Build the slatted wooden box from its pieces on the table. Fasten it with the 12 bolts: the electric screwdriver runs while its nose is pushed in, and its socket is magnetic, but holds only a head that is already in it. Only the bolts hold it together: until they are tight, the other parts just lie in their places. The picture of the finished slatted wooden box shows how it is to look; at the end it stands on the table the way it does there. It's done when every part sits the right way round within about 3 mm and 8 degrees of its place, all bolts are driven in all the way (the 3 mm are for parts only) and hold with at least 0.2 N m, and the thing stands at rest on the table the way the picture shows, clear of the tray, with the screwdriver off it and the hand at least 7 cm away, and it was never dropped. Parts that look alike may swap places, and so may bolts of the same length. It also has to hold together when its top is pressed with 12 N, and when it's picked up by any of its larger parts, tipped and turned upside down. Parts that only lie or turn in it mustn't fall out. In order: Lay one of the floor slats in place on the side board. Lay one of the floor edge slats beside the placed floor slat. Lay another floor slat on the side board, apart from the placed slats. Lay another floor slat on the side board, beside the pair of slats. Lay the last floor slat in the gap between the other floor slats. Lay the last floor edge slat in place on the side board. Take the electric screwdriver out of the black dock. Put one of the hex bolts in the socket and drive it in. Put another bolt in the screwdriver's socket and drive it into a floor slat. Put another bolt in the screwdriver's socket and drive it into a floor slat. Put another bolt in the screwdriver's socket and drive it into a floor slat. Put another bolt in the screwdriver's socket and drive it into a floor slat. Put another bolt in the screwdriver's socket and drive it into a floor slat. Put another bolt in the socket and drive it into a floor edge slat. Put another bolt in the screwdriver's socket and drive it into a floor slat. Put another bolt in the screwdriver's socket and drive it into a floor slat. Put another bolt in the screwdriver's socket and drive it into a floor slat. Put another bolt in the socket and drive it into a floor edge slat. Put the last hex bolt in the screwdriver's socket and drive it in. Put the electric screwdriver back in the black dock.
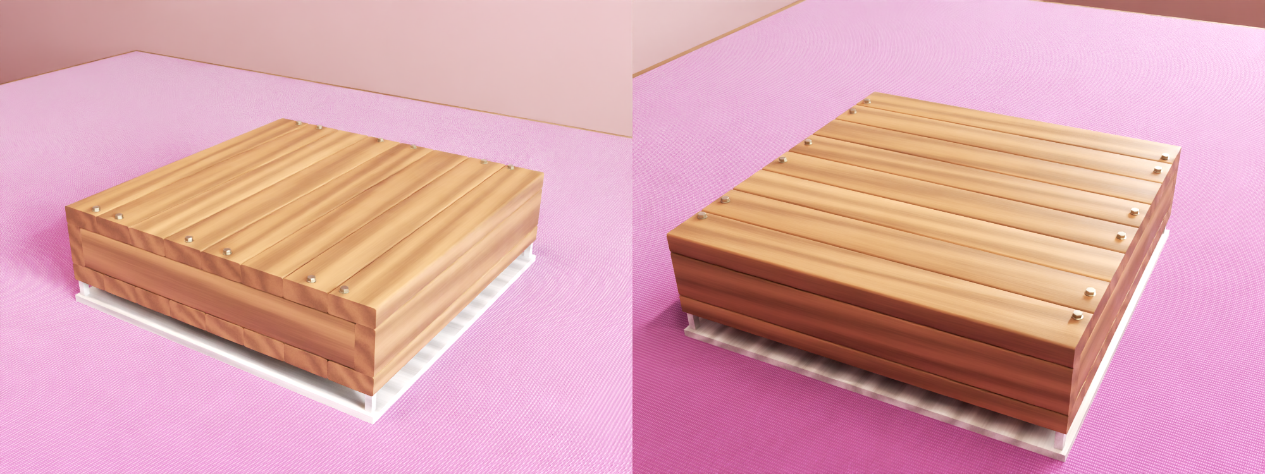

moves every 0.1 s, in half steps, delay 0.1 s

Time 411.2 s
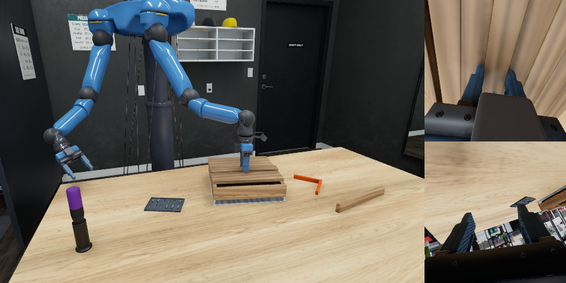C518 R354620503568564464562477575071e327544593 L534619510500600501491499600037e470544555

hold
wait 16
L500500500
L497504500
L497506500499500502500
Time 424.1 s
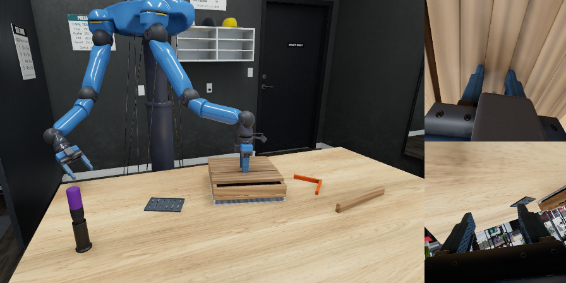C518 R354620503568564464562477575071e327544593 L534620510500600500491500600037e470543555

hold
hold
hold
hold
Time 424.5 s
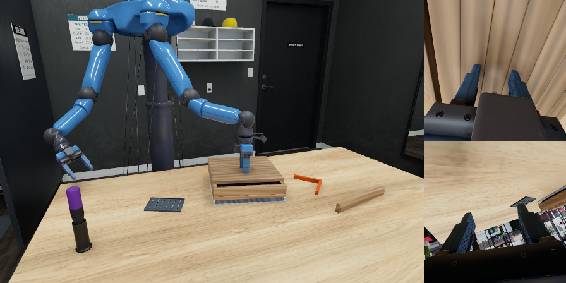C518 R354620503568564464562477575071e327544593 L534620510500600500491500600046e470543555

hold
L500494503
L499488502500500500472
L500488500
hold
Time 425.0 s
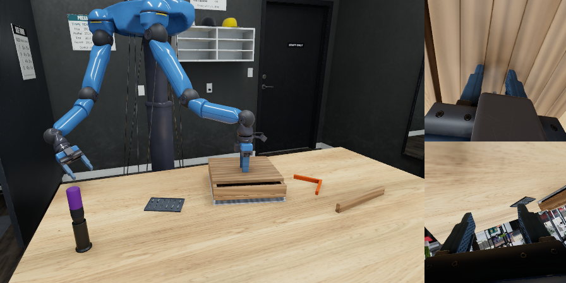C518 R354620503568564464562477575071e327545593 L534618510500600500491500600018e470544556

hold
L500500500
L500504500
L500510500
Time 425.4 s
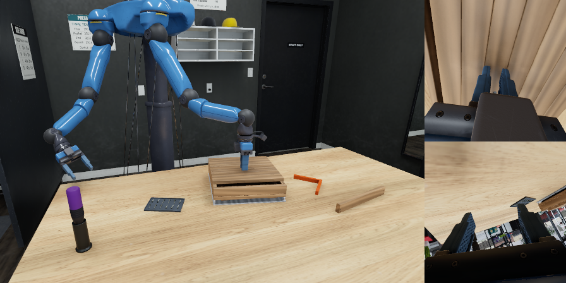C518 R354620503568564464562477575071e327544593 L534619510500600500491500600018e470544556

L500512500
L500510500
L500506500
hold
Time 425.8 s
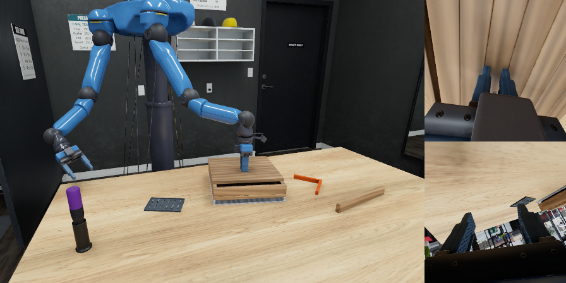C518 R354620503568564464562477575071e327544593 L534620510500600500491500600018e470543555

hold
hold
hold
hold
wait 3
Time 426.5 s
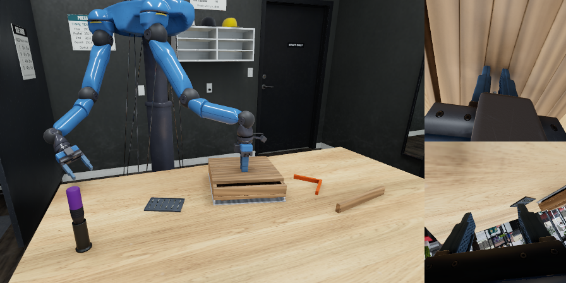C518 R354620503568564464562477575071e327544593 L534620510500600500491500600018e470543555

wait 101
R499500502 L500504500
R494498511502498504500 L500498500
R487498523504494511500 L498488499
R471496546507490521500 L497468495499498502500
R456492567509488530500 L492448488497496503500
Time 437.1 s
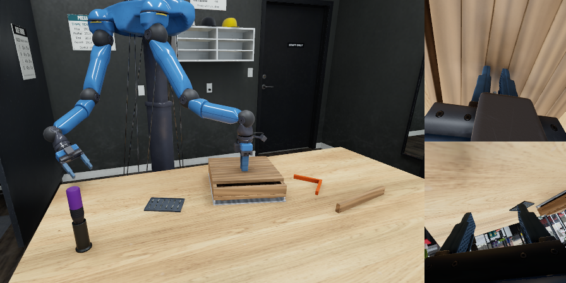C518 R350619508563571469561480577071e328548600 L534616510499600500490500600018e469544556

R445490584511484537500 L481436472498494506500
R438490594513482541500 L473432457497490510524
R435492597512480543500 L465430441494488513500
R435490597513480544500 L459430433495486516500
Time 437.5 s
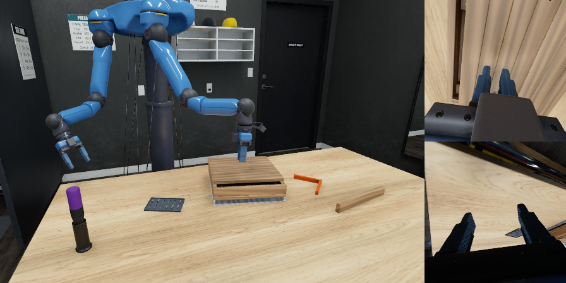C518 R337617528542589482555491583071e330555616 L528602501493600496483503599022e469543552

R436490595515480545500 L455430431493484518500
R438490594515480543500 L454428430493484518500
R441490586513482538500 L454428430493484518500
R447490575511484534500 L454428430493484518500
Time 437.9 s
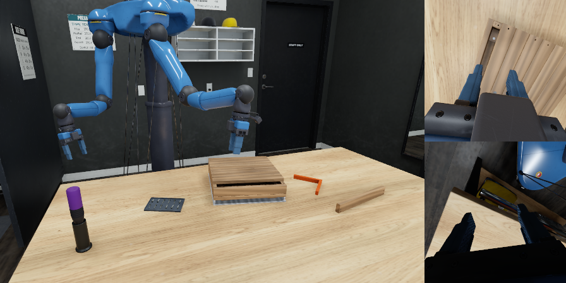C518 R324614548513599495545498590071e334559629 L518586485481598490471504596042e471538545

R462494554508488525500 L454426427493484518500
R477496532506494515500 L454426427493484518500
R489498514504498508500 L456428427493484518500
R497500503502498504500 L458430428493484518500
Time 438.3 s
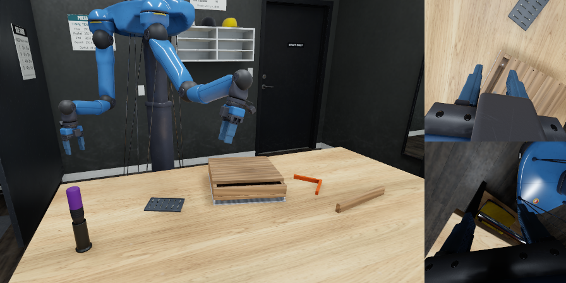C518 R318613556500600500540500592071e335559634 L506568467469593481457504590042e472532537

R500500500 L456428427492484517500
L454426427492484517500
L454426427493484518500
L455428428493486518500
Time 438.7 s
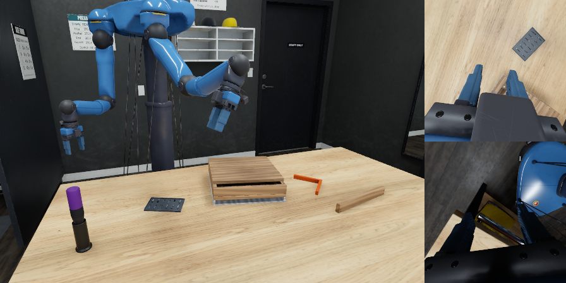C518 R318613556500600500539500592071e335559634 L497554453461588473447503585042e473524528

L460436435493486515500
L469446447493488512500
L478462464495492509500
L488476477498494506500
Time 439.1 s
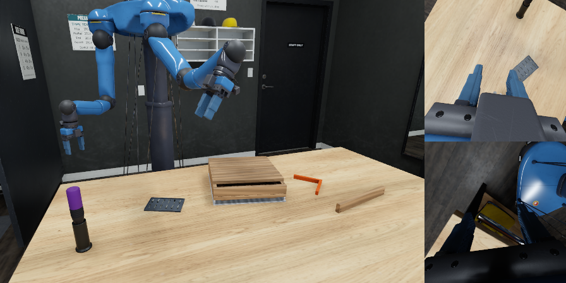C518 R318613556500600500539500592071e335559634 L490542441455583466440500580042e472518523

hold
hold
L499500502
hold
L500500500
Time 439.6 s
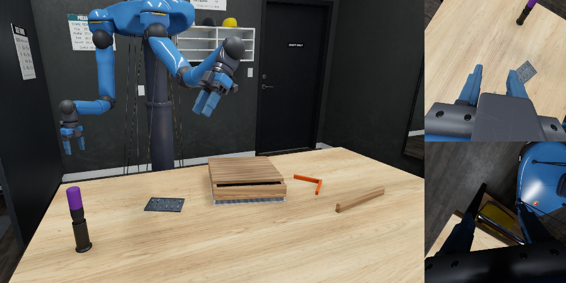C518 R318613556500600500539500592071e335559634 L489540439455582465439500579042e472517522

hold
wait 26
B499501500
B496503499
B494504499
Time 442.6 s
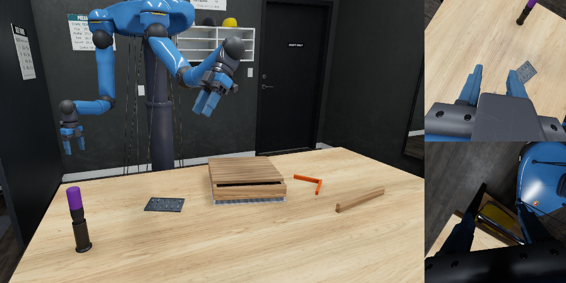C518 R318613556500600500539500592071e336559635 L490540439455582465439500579042e473517522

B492506499
B490507499
B487509499
B485510499
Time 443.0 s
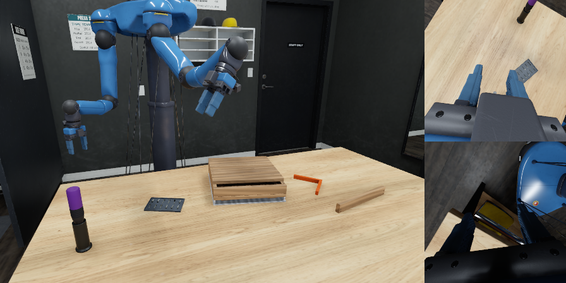C518 R322613559500600500540500592071e341559637 L493541441455582465439500580042e477517524

B484512498
B482513497
B480515498
B478516498
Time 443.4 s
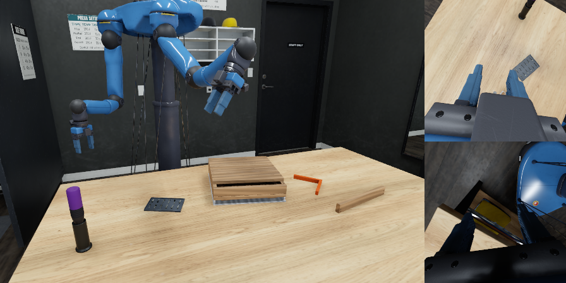C518 R330613563500600500540500592071e350559641 L501540444455582466440500580042e486517527

B476518497
B474519497
B472520497
B471521497
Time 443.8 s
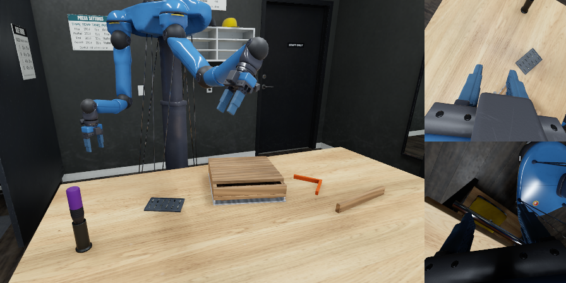C518 R343613568500600500541500591071e363559646 L512540448454582466440500580042e498517531

B469522496
B468523496
B467524496
B465525496
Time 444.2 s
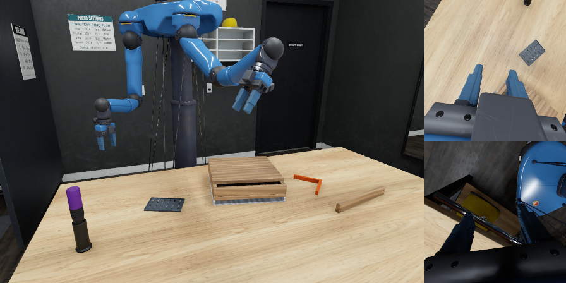C518 R358613575500600500542500591071e379559653 L526540453454582467441500581042e513517536

B464526496
B463527496
B462528496
B460528495
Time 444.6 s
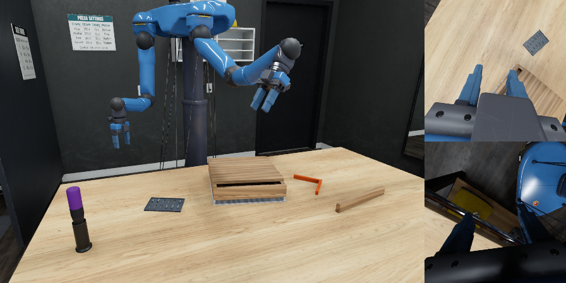C518 R378613584500600500543500590071e399559661 L544540459453582467443500582042e531517542

B460529495
B459529495
B459530496
B458530496
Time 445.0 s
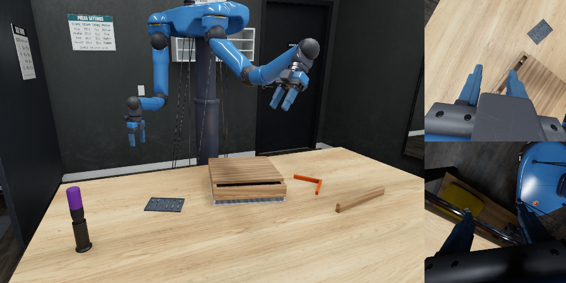C518 R395613591500600500544500590071e420559669 L560540465453582468444500583042e550517549

B458531495
B458531495
B458531495
B457531495
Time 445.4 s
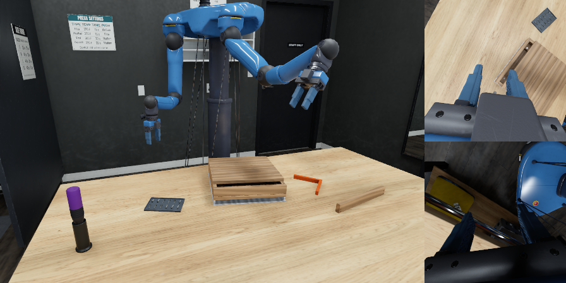C518 R419613600500600500546500589071e442559677 L582541471452582469445500584042e571517555

B458530495
B458530495
B458530495
B458531495
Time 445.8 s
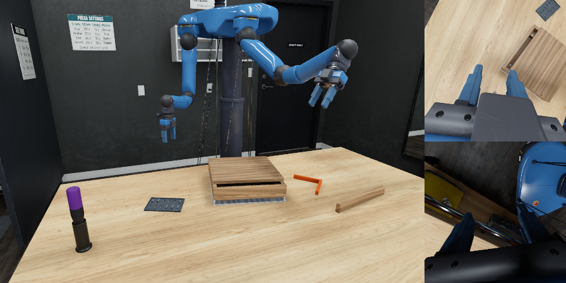C518 R437613608500600500547500588071e464559685 L598540476452582469446500584042e591517561

B459530496
B460529496
B460529495
B461528495
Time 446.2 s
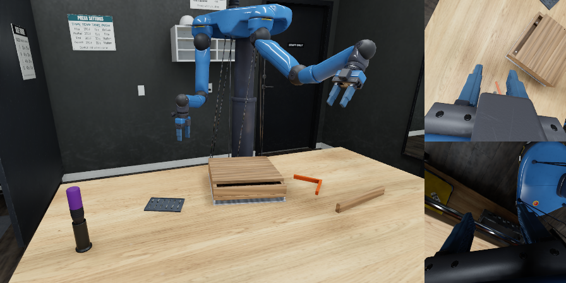C518 R458613615500600500548500588071e486559692 L617541481452582470447500585042e611517566

B462527496
B463527496
B464527496
B465525496
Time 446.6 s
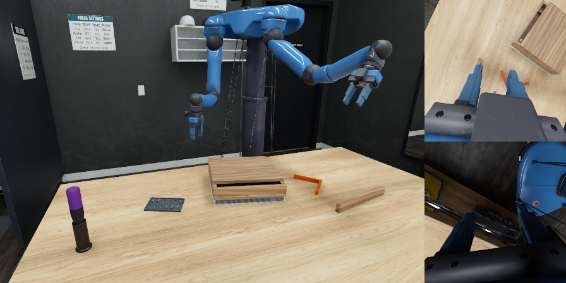C518 R477613622500600500549500587071e506559698 L634540486451582471449500586042e629517570

B467524496
B468523496
B470522497
B471521497
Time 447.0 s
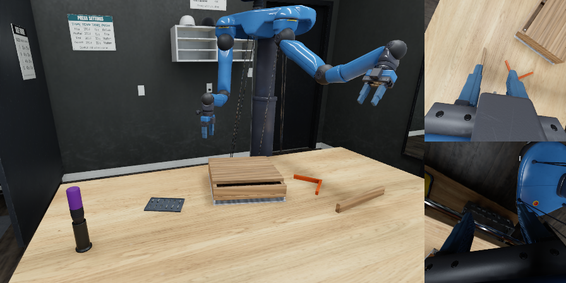C518 R496613628500600500551500586071e523559703 L651541490451582471450500586042e644517574

B473520497
B474518497
B476517497
B478516497
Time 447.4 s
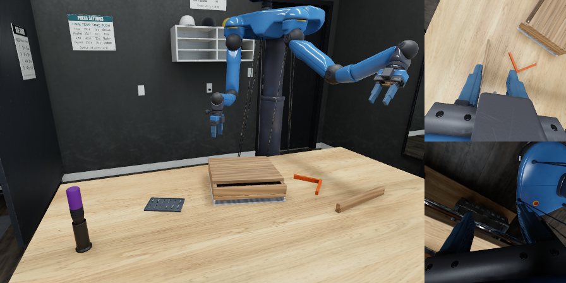C518 R509613632500600500551500586071e537559707 L663541493450582472450500587042e657517577

B480515498
B482513498
B484511498
B486510498
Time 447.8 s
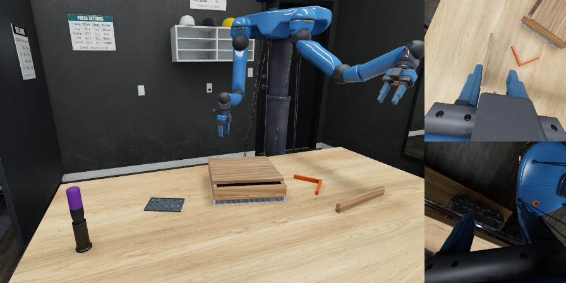C518 R517613635500600500552500585071e546559710 L671541495450582472451500587042e666517579

B488509499
B490507499
B492505499
B494504499
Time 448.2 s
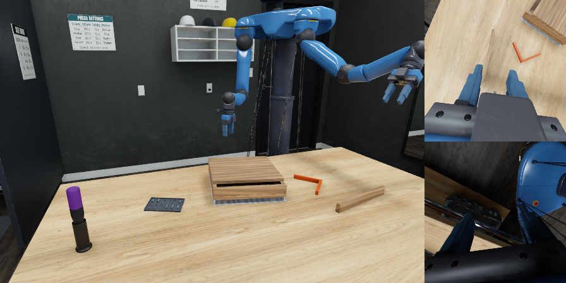C518 R523613637500600500552500585071e552559712 L676541496450582472451500587042e671517580

B497503500
hold
hold
hold
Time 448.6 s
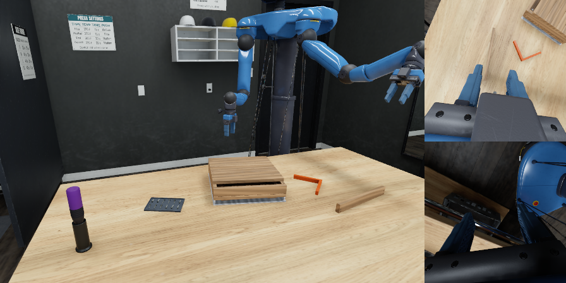C518 R525613637500600500552500585071e553559712 L677540496450582472451500587042e672517580

hold
hold
hold
hold
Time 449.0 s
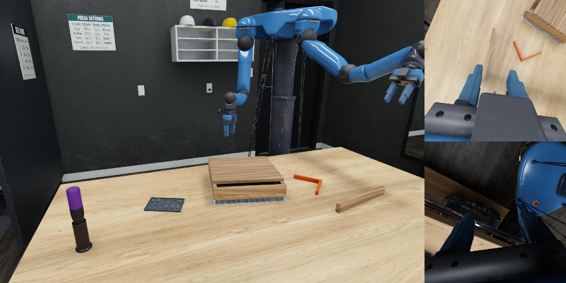C518 R524613637500600500552500585071e553559712 L677540496450582472451500587042e672517580

hold
hold
hold
hold
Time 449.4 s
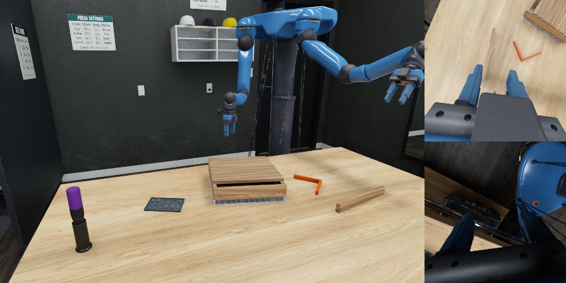C518 R524613637500600500552500585071e553559712 L677540496450582472451500587042e672517580

hold
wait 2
R500504500 L500504500
R500510500e500510500 L500510500
R500518500e500522500 L500518500e500520500
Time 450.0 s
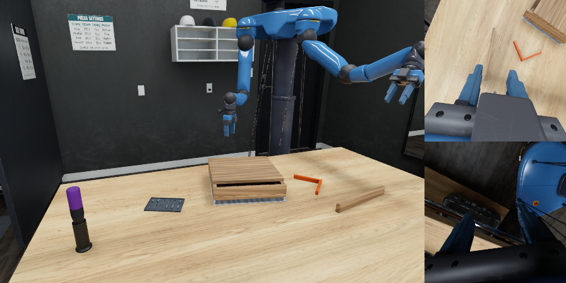C518 R524614637500600500552500585071e553560712 L677542496450582472451500587042e672518581

R500526500e500530500 L500526500e500530500
R500532500e500536500 L500532500e500536500
R500540500e500542500 L500540500e500542500
R500548500e500548500 L500546500e500548500
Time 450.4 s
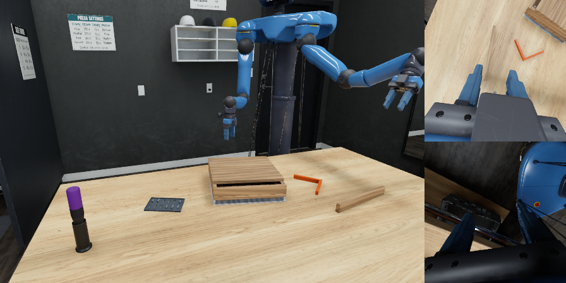C518 R524623637500600500552500585071e553568712 L677551496450582472451500587042e672526580

R500554500e500554500 L500552500e500554500
R500558500e500564500 L499560502e500562500
R500564500e500572500 L500564500e501570498
R499568502e500584500 L500566500e503578497
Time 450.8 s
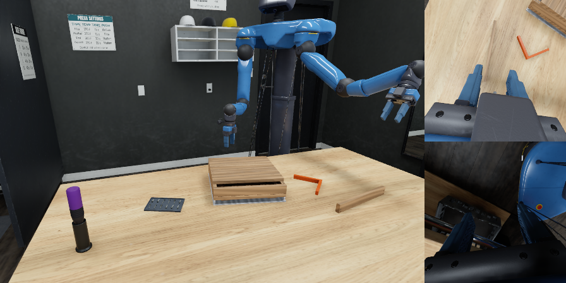C518 R524635637500600500552500585071e553578712 L677562496450582472451500587042e672537581

R499570502e500598500 L500570500e503586493
R500572500e500610500 L500572500e505594491
R500574500e498624499 L501574498e507602488
R500574500e498638499 L501574498e508610483
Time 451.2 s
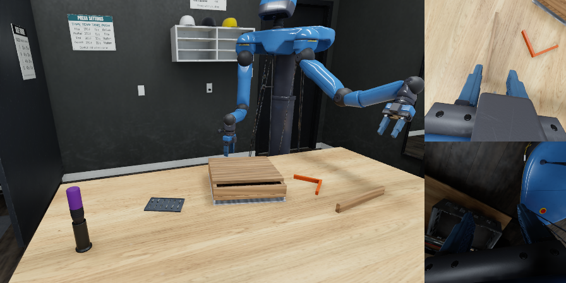C518 R524651637500600500552500585071e553588712 L677579497451582471451501587042e671550583

R500572500e500650500 L501572498e511618480
R500570500e500662500 L503570497e510624478
R500568500e500672500 L503568497e513630474
R500566500e500682500 L503564497e515634471
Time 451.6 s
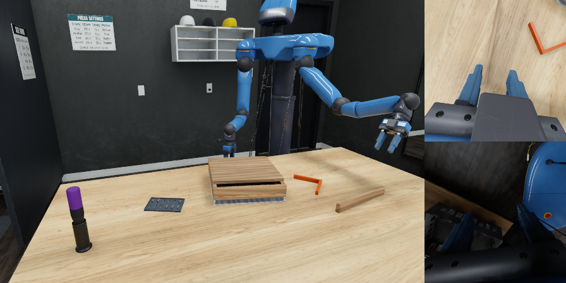C518 R524667637500600500552501585071e553598712 L677595497451582470450502587042e670562584

R501562498e500688500 L503560497e515638468
R500556497e502692501 L503556497e516638467
R498550499e500694503 L503550497e518638465
R500544500e500692503 L503544497e519634464
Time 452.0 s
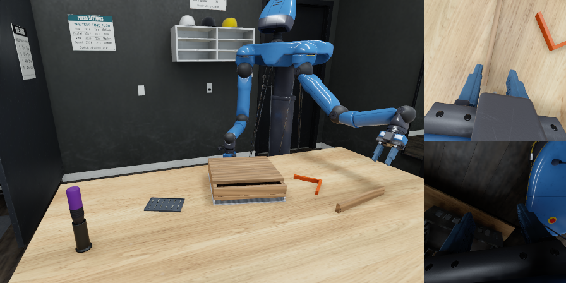C518 R524681637499600499552501585071e553608711 L677609497451582470450502587042e670573585

R500538500e500688503 L502536494e517628463
R498530499e500678503 L502528494e517618463
R498522499e500666503 L501518496e519608464
R500514500e502650501 L503512497e518594465
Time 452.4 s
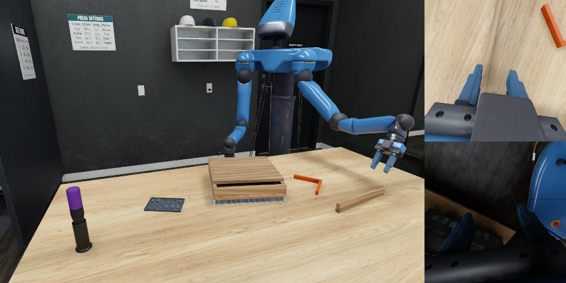C518 R524687637499600499552501585071e553618712 L677615497451582470450502587042e670582584

Re500632500 Le515580468
Re498610499 Le514564473
Re500590497 Le512552476
Re498570496 Le509540482
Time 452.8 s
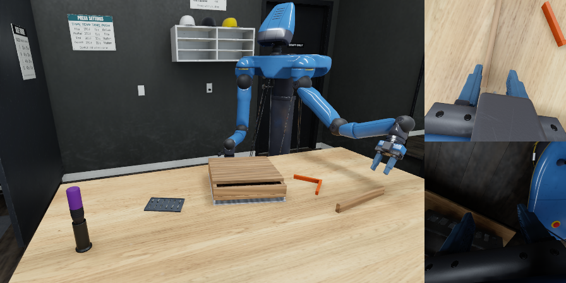C518 R525688637500600500552500585071e553628712 L677616497451582471451501587042e671589582

Re498550496 Le507528485
hold
hold
hold
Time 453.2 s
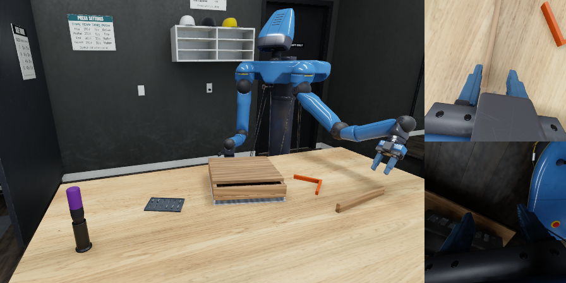C518 R524688637500600500552500585071e553634712 L677615496450582472451500587042e672591581

hold
R500502500
hold
hold
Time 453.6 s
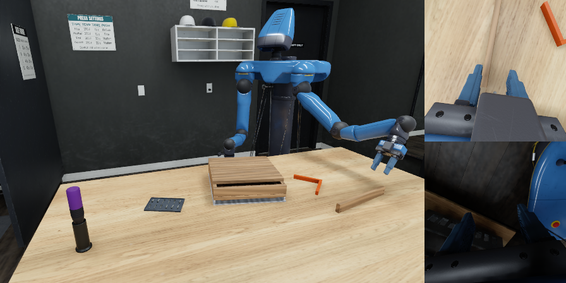C518 R524688637500600500552500585071e553634712 L677615496450582472451500587042e672591581

hold
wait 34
L497502497
L489508491
L478516482
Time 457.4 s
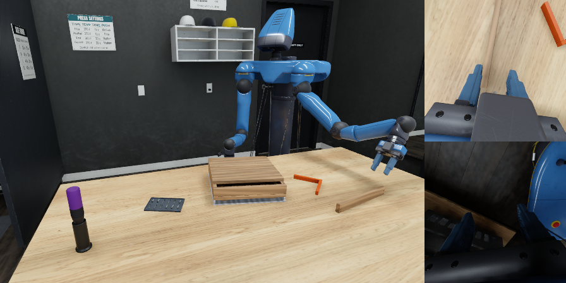C518 R524688637500600500552500585071e553634712 L676617495450582472451500587042e672591580

L465524470
L459532462
L456534459
L461528466
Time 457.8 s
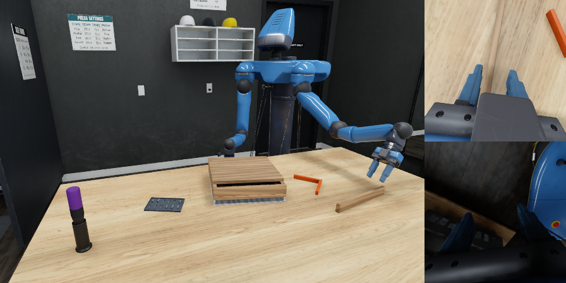C518 R524688637500600500552500585071e553634712 L668623488450582473452500587042e667589577

L472518477
L484510487499500502500
hold
hold
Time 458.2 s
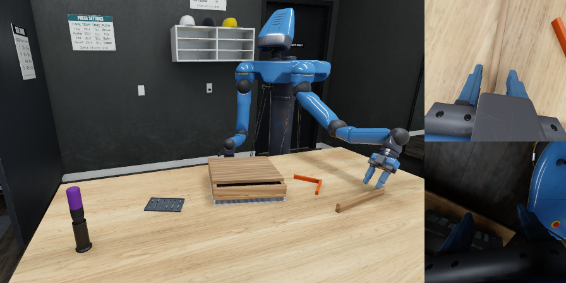C518 R524688637500600500552500585071e553634712 L663626484449582472452500588042e665587575

hold
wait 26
L500502500
L500508500
L500516500500502500500
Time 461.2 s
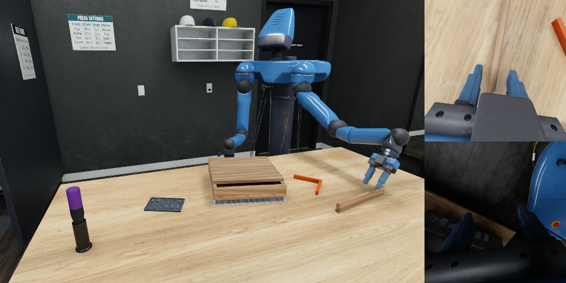C518 R524688637500600500552500585071e553634712 L664627484450582472452500587042e665587575

L500524500
L498528499
L497528500
L499522502
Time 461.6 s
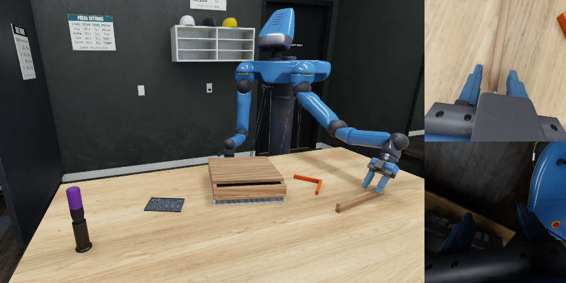C518 R524688637500600500552500585071e553634712 L663633484449582473452500588042e665588575

L499516502
L500508500
L500502500
hold
